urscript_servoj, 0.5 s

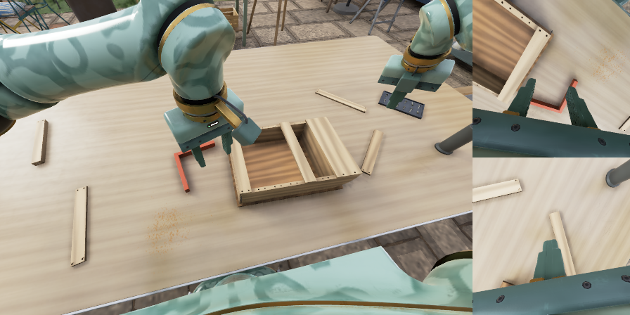R joints 118 77 -101 98 -143 120 28, 487 -523 140, -1 -29 -96, -76 -62 19, 0. L joints 106 11 -79 112 -128 123 -102, 400 -12 171, 0 -1 -100, -34 94 -1, 48. Torso joints 200. Base. Head -12 57. Camera 199 -15 459, 53 -11 -84, -21 -98 0
servoj([2.0564, 1.3443, -1.7651, 1.7136, -2.4977, 2.0950, 0.4935]) # right
rq_move(255) # right
servoj([1.8471, 0.1979, -1.3788, 1.9488, -2.2384, 2.1522, -1.7821]) # left
rq_move(143) # left
set_torso([0.200])
set_base([0.000, 0.000, 0.0000])
set_head([-0.2091, 0.9932])

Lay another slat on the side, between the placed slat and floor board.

servoj([2.0712, 1.4188, -1.7878, 1.7961, -2.4237, 2.0454, -0.1232]) # right
servoj([1.8608, 0.3928, -1.2978, 2.0576, -2.2349, 2.2610, -1.4930]) # left
set_torso([0.198])
